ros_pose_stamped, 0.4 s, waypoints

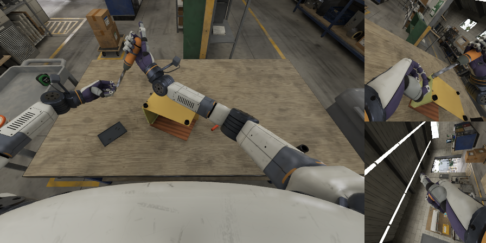R 615 207 497, -7 67 74, 99 14 -3, 0, tips 67 94 79, 22 40 76, 5 35 71, -11 32 68, -28 42 74. L 563 299 280, 4 -97 -25, -99 -8 12, 0, tips 19 -41 106, 19 -53 107, 7 -45 63, -10 -43 56, -22 -42 51. Base. Head 0 58. Camera 120 0 717, 53 0 -85, 0 -100 0
right_pose: {position: {x: 0.6148, y: 0.2073, z: 0.4969}, orientation: {x: -0.247, y: -0.264, z: -0.608, w: 0.706}}
right_gripper: {position: 0.0000}
right_thumb: {thumb_x: 0.0669, thumb_y: 0.0944, thumb_z: 0.0792}
right_index: {index_x: 0.0215, index_y: 0.0396, index_z: 0.0760}
right_middle: {middle_x: 0.0051, middle_y: 0.0347, middle_z: 0.0710}
right_ring: {ring_x: -0.0111, ring_y: 0.0315, ring_z: 0.0679}
right_little: {little_x: -0.0284, little_y: 0.0422, little_z: 0.0740}
left_pose: {position: {x: 0.5634, y: 0.2995, z: 0.2797}, orientation: {x: 0.604, y: -0.511, z: 0.416, w: 0.449}}
left_gripper: {position: 0.0000}
left_thumb: {thumb_x: 0.0187, thumb_y: -0.0409, thumb_z: 0.1060}
left_index: {index_x: 0.0195, index_y: -0.0531, index_z: 0.1074}
left_middle: {middle_x: 0.0067, middle_y: -0.0447, middle_z: 0.0629}
left_ring: {ring_x: -0.0101, ring_y: -0.0428, ring_z: 0.0562}
left_little: {little_x: -0.0219, little_y: -0.0419, little_z: 0.0512}
base: {forward: 0.0000, left: 0.0000, turn_left: 0.000}
head: {pan: -0.001, tilt: 1.011}

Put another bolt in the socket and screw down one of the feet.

right_pose: {position: {x: 0.6144, y: 0.2075, z: 0.4979}, orientation: {x: -0.246, y: -0.264, z: -0.609, w: 0.707}}
right_thumb: {thumb_x: 0.0635, thumb_y: 0.0961, thumb_z: 0.0797}
right_index: {index_x: 0.0216, index_y: 0.0398, index_z: 0.0713}
right_middle: {middle_x: 0.0052, middle_y: 0.0372, middle_z: 0.0646}
right_ring: {ring_x: -0.0118, ring_y: 0.0342, ring_z: 0.0627}
right_little: {little_x: -0.0285, little_y: 0.0416, little_z: 0.0713}
left_pose: {position: {x: 0.5663, y: 0.2916, z: 0.2860}, orientation: {x: 0.600, y: -0.507, z: 0.425, w: 0.450}}
left_thumb: {thumb_x: 0.0195, thumb_y: -0.0440, thumb_z: 0.1048}
left_index: {index_x: 0.0202, index_y: -0.0485, index_z: 0.1045}
left_middle: {middle_x: 0.0067, middle_y: -0.0447, middle_z: 0.0633}
left_ring: {ring_x: -0.0102, ring_y: -0.0429, ring_z: 0.0560}
left_little: {little_x: -0.0216, little_y: -0.0420, little_z: 0.0512}
